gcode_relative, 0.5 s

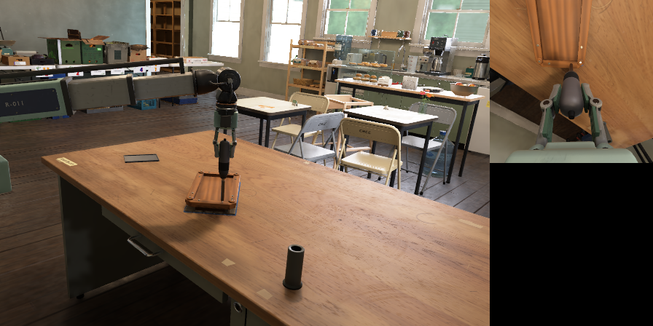R 691 -391 209, 0 -1 -100, 74 -67 1, 34. Base. Camera -147 -1303 578, 68 66 -31, 71 -70 6

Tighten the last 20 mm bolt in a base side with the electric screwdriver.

G91 G1 X-0.3 Y0.1 Z-1.9 A0.0 B0.0 C0.0 S24.4
